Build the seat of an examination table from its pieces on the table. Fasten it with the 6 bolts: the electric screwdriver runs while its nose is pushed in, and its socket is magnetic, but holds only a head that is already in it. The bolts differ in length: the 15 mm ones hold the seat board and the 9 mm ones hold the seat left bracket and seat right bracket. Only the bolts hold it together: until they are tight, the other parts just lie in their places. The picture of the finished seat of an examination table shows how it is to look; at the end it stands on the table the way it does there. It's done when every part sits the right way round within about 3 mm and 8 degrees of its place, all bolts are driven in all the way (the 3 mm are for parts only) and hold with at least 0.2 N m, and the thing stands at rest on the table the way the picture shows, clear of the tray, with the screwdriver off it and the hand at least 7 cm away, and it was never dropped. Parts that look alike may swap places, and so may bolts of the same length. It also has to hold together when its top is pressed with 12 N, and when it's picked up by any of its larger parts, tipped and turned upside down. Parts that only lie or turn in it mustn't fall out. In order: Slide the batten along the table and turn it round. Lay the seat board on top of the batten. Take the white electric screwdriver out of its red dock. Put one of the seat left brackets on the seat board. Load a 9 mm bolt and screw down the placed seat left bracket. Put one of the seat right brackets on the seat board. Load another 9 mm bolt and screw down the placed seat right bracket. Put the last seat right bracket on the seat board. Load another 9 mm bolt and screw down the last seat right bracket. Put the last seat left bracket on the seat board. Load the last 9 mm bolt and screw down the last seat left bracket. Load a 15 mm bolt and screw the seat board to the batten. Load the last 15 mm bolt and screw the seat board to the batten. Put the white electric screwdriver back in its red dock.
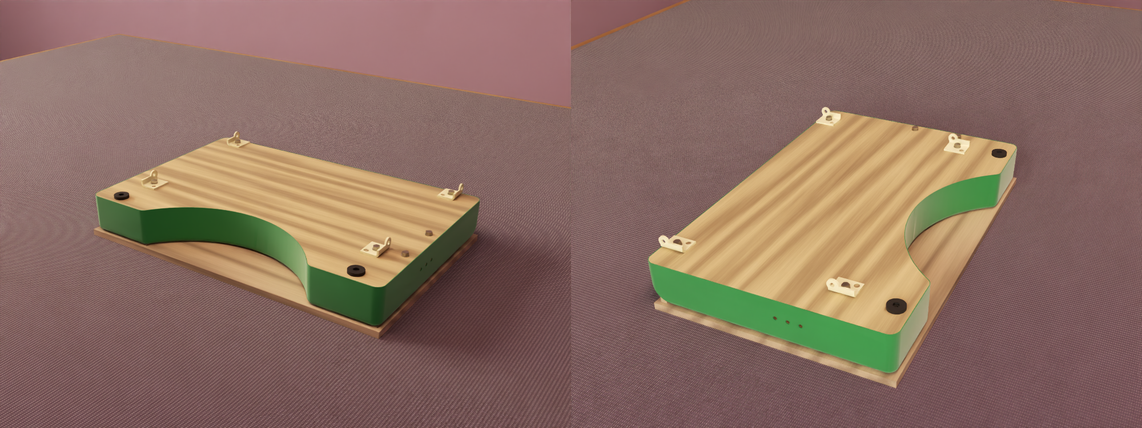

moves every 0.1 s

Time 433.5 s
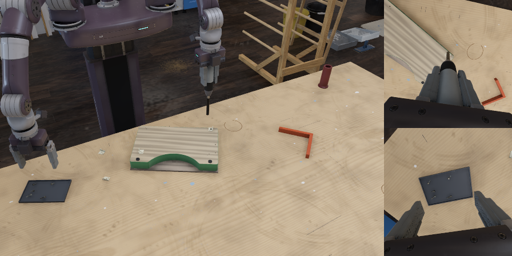C538 R377696452500600500600500497094e379585497 L514664523499600500589500545032e495551561

R498499500499503501500
hold
R500498502500500500500
hold
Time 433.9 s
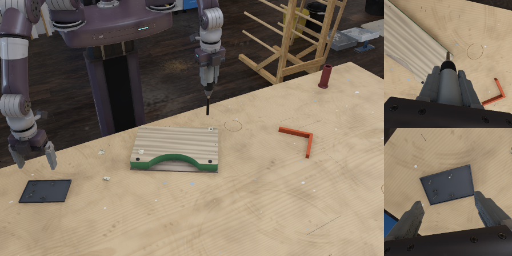C538 R377696452500600500600500494094e379585497 L514664523499600500589500545032e495551561

hold
hold
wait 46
R500499501500499500460
R501501502500492500460
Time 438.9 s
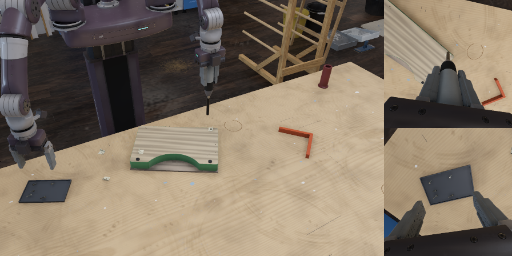C538 R376696452500600500600500496073e379585497 L514664523499600500589500545032e495551561

R501502504500483500460
R502505505500472500460
R503507504500464500463
R503508505500459500500
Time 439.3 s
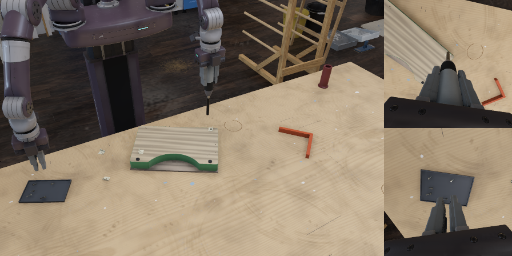C538 R378699453500600500591500541012e380587497 L514664523499600500589500545032e495551561

R503507506500458500500
R503507507500457500500
R503508507499457500500
R503508507499457500500
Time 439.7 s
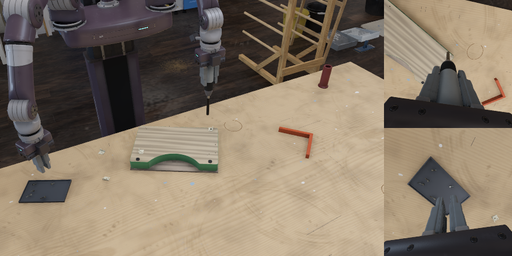C538 R379703456500600500549500587012e380589497 L514664523499600500589500545032e495551561

R503508506500456500500
R503508505500457500500
R504509505500457500500
R504508505500457500500
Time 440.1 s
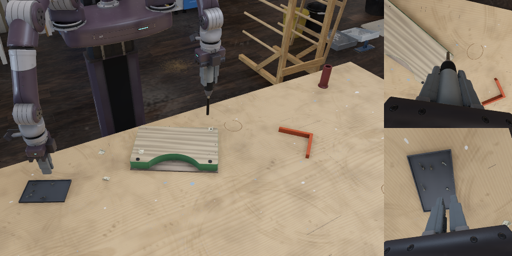C538 R380707457500600500485500599012e381592497 L514664523499600500589500545032e495551561

R504508505500458500500
R503511505500465500500
R502515504499474500500
R502516503499485500500
